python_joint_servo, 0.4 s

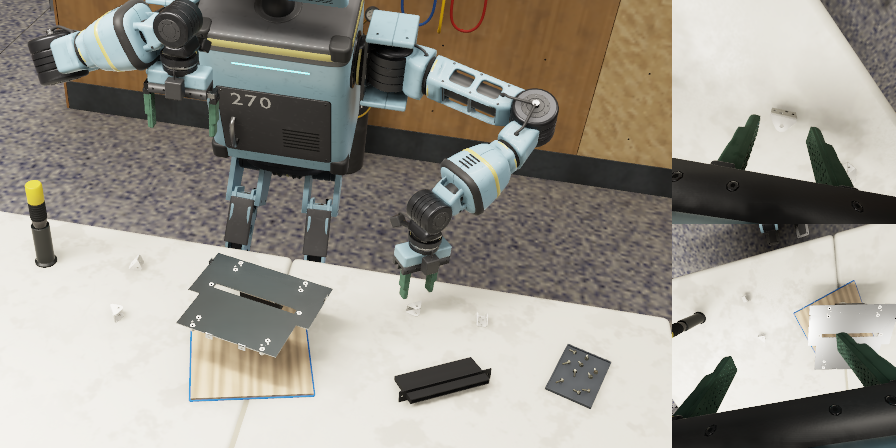R joints 122 27 -66 104 -73 115 -97, 417 -112 416, 0 0 -100, 0 100 0, 110. L joints 107 75 -112 119 -105 68 -99, 373 381 64, -1 1 -100, -56 83 1, 52. Torso joints 444. Base. Camera 1799 350 1291, -79 -9 -60, -16 98 7
right.servo_j([2.131, 0.474, -1.144, 1.817, -1.277, 2.012, -1.699])
right.gripper.move(0.110)
left.servo_j([1.869, 1.308, -1.956, 2.075, -1.835, 1.183, -1.723])
left.gripper.move(0.052)
torso.move(0.444)
base.move(0.000, 0.000, 0.000)

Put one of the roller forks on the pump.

left.servo_j([1.780, 1.256, -1.977, 2.010, -1.904, 1.085, -1.696])
